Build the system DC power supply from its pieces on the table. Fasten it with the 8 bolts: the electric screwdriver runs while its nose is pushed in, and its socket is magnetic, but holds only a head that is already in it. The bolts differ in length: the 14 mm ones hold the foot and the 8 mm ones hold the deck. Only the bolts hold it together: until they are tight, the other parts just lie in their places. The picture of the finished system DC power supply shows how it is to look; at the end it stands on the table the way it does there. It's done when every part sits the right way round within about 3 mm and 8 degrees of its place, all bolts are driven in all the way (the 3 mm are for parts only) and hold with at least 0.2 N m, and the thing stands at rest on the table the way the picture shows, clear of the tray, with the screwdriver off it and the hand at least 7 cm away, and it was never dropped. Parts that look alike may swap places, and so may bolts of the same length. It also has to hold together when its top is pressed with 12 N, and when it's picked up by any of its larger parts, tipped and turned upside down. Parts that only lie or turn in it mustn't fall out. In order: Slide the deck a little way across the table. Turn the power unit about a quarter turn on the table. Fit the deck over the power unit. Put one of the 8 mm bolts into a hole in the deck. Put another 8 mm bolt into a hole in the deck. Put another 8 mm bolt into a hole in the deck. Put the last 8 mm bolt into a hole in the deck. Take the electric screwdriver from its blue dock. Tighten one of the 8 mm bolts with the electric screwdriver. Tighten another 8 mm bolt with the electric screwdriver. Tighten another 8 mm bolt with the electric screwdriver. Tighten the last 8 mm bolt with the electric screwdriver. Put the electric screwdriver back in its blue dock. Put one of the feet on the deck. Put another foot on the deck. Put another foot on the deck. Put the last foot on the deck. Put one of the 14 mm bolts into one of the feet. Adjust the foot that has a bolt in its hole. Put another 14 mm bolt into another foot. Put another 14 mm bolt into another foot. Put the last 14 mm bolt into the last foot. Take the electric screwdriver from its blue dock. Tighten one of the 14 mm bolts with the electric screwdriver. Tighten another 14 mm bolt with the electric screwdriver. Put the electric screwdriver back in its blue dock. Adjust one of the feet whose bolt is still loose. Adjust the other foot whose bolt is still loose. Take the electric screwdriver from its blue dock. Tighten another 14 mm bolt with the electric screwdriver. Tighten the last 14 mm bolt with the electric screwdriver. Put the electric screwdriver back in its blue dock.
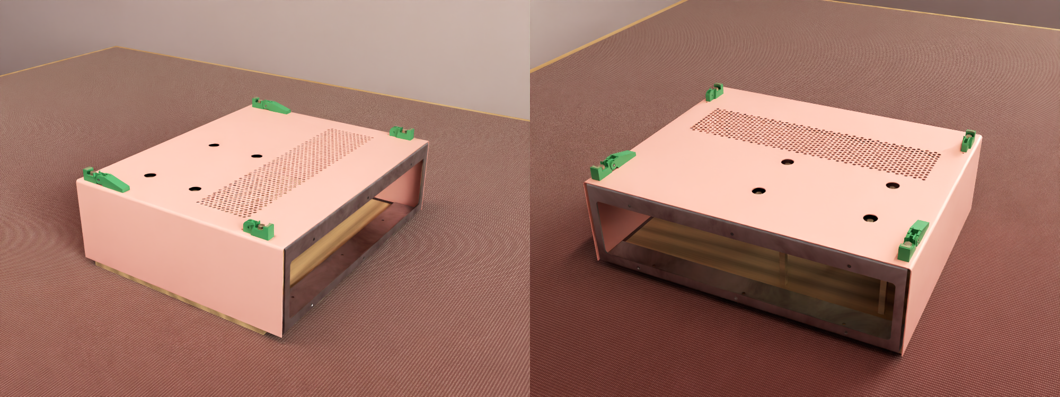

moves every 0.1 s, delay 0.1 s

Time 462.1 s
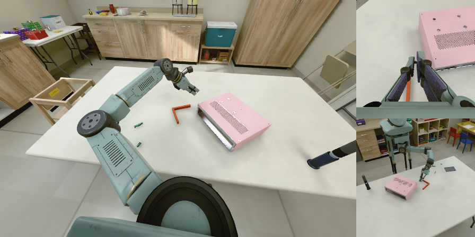C549 R527604395563575521532500405005e437572309

R545501498494498517500
R546501499493498517500
R547501499493498518500
R547501499494498518500
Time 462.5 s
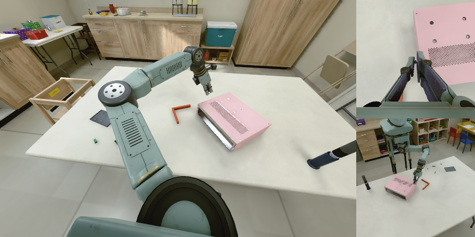C549 R547604394540591514535499406005e459557323

R547501498494499518500
R546501498494499518500
R542502498495498516500
R538502498495498515500
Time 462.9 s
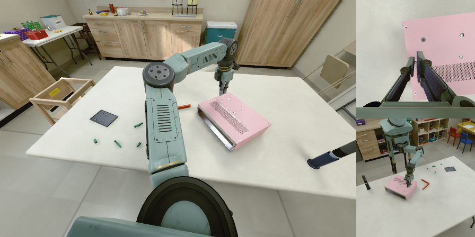C549 R567605393514599505537499407005e491550331

R529504499496499512500
R518506499498500508500
R509507499499500505500
R503504500
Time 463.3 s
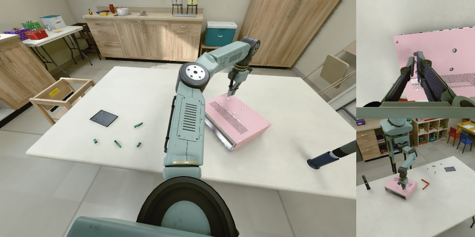C549 R576607393501600500538500408005e510552331

hold
hold
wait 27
R500501500
R502506501
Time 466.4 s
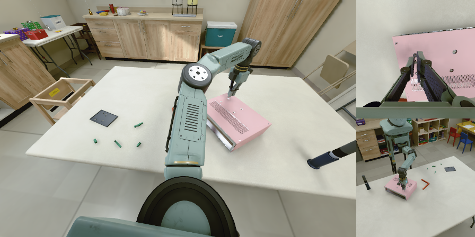C549 R577607393500600500538500407005e510552331

R504512502499500500500
R504513502
R503510501
R501506500
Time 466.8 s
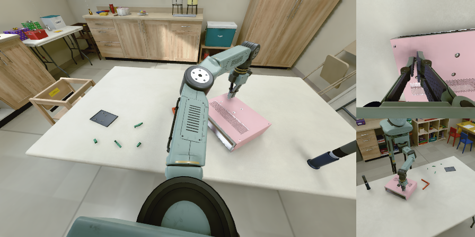C549 R578612394500600499538499407005e512555332

hold
hold
hold
hold
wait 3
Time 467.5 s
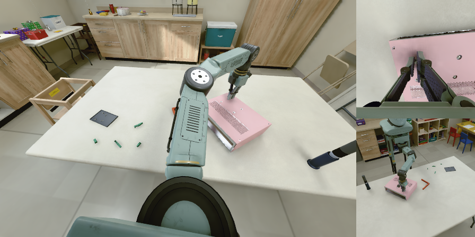C549 R578613394500600499538499407005e512555332

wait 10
R499501501
hold
R499502501
R500502500
R500502500
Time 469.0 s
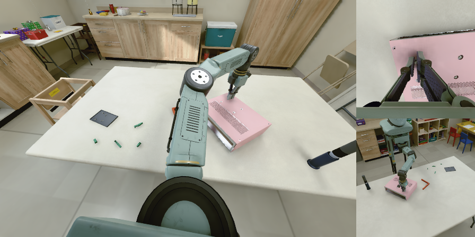C549 R578613394500600499538499407005e512556332

R500502500
hold
hold
hold
hold
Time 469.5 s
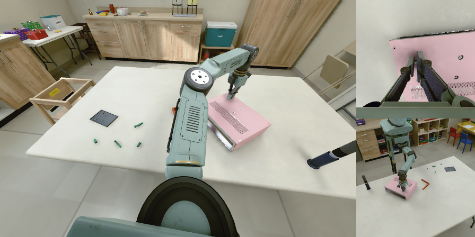C549 R578613394500600499538499407005e512556332

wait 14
R500501500
R500499500
hold
R500500500
R500502500
R501503500
hold
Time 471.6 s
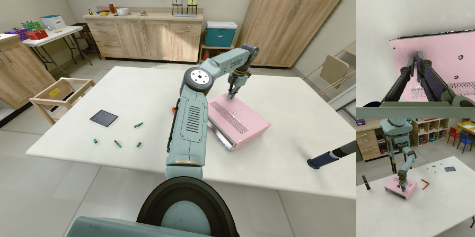C549 R578613394500600499538499407005e512556332

hold
hold
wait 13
R500500501500500500514
R500500501500500500507
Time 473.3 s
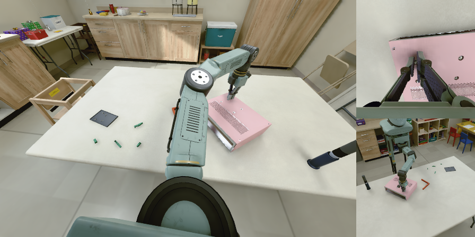C549 R578614394500600499538499407005e512556332

hold
hold
hold
hold
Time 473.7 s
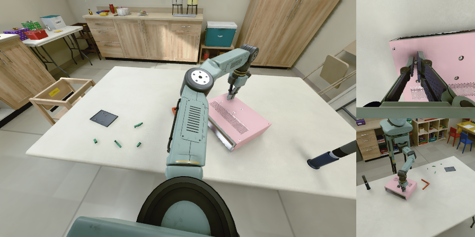C549 R578614394500600499538499407013e513556332

R499501500
hold
R500500500500500500505
R500497500
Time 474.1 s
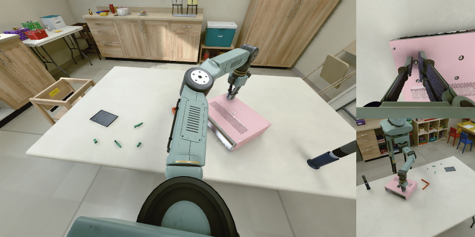C549 R578614394500600500538499407014e512556332

R500494500500500500508
R500492500
R500494500
hold
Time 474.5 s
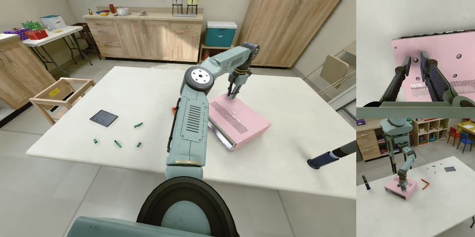C549 R578611394501600500538499407022e513555332

hold
hold
R500500500
hold
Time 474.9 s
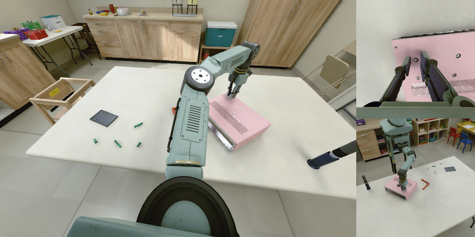C549 R578611394500600500538499407022e513555332

hold
hold
hold
hold
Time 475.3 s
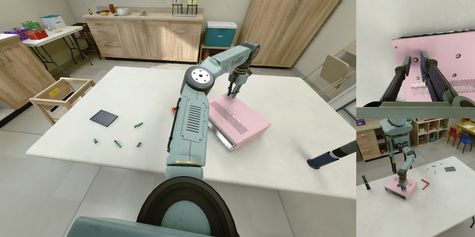C549 R578611394500600500538499407022e513555332

hold
hold
hold
hold
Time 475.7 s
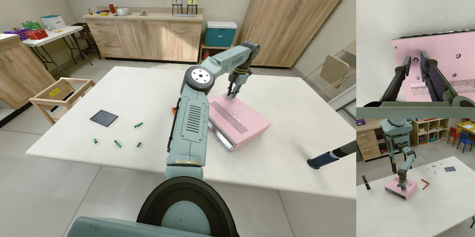C549 R578611394500600500538499407022e513555332

hold
hold
hold
hold
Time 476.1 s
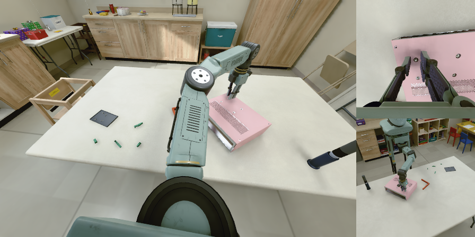C549 R578611394500600500538499407022e513555332

hold
hold
hold
hold
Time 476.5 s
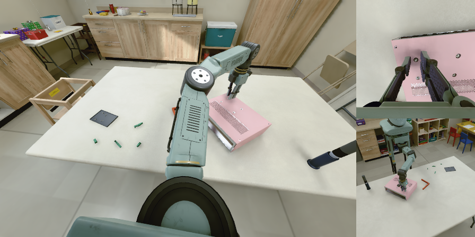C549 R578611394500600500538499407022e513555332

hold
hold
hold
hold
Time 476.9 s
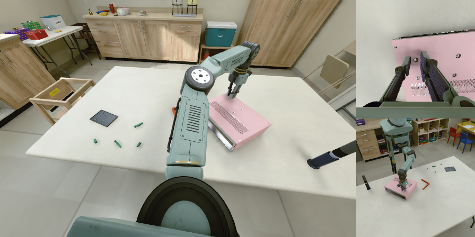C549 R578611394500600500538499407022e513555332

hold
hold
hold
hold
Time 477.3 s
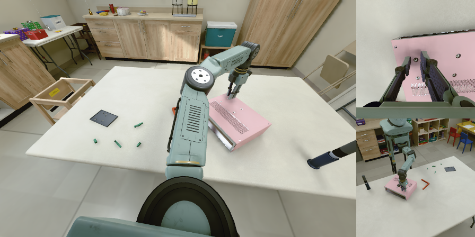C549 R578611394500600500538499407022e513555332

hold
hold
hold
hold
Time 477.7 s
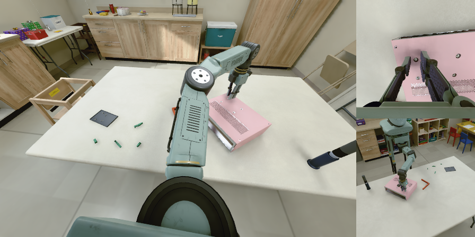C549 R578611394500600500538499407022e513555332

hold
hold
hold
hold
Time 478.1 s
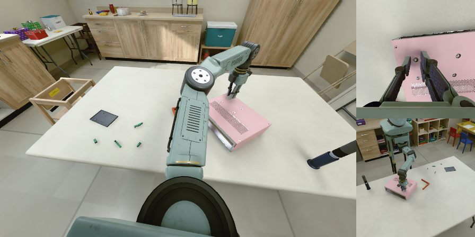C549 R578611394500600500538499407022e513555332

hold
hold
hold
hold
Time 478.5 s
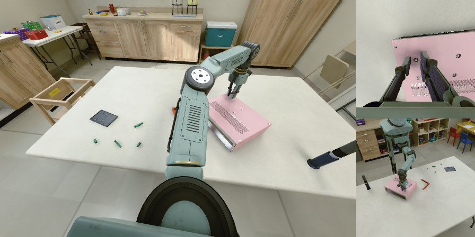C549 R578611394500600500538499407022e513555332

hold
hold
hold
hold
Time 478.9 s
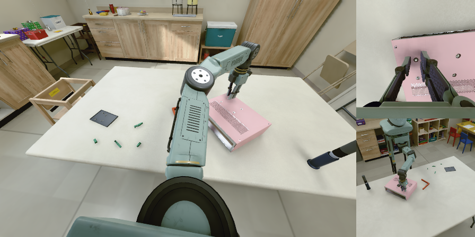C549 R578611394500600500538499407022e513555332

hold
hold
R500497500
R500493500
R500489499
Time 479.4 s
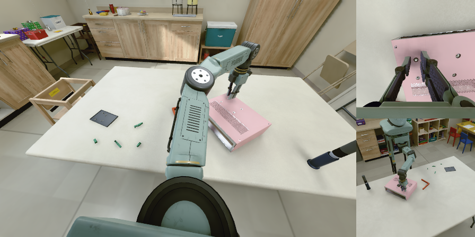C549 R578610394500600499538499407022e513554331

R500486499
R500486500
R500489500
R500494500
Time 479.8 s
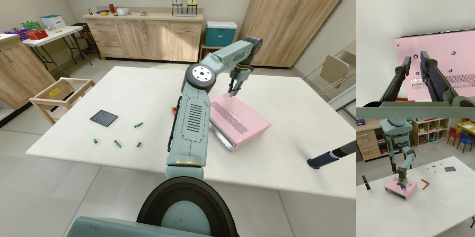C549 R578604394501600500538499408022e514552331

hold
hold
hold
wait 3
B505501500
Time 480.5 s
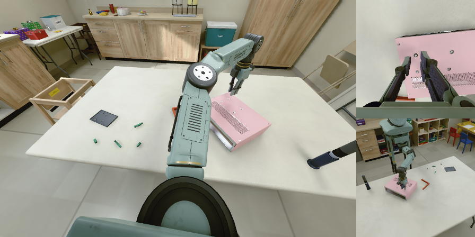C549 R578603394500600500538499407022e514551331

B517502500
R500501501 B527503500
B528503500
B519502500
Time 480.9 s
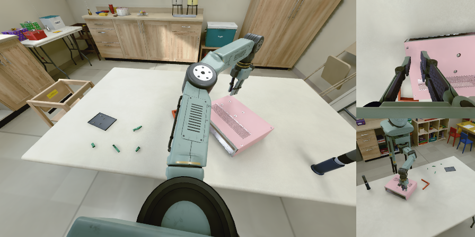C550 R578604394500600499538499407022e514551330

hold
hold
hold
hold
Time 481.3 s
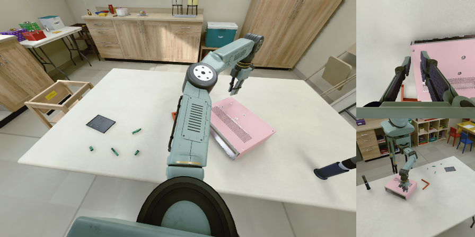C549 R578603394500600500538499407022e514551331

hold
hold
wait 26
R500500500500500500504
R504499495500502500500
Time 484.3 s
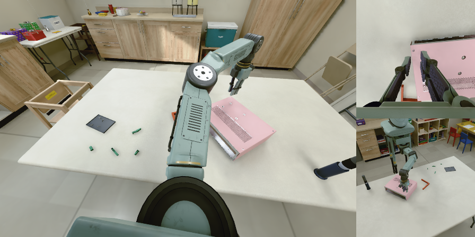C549 R578603394500600500538499407022e514551331

R508497489500504500500
R515495481500506500500
R521493473500509500503
R526491467500511500500
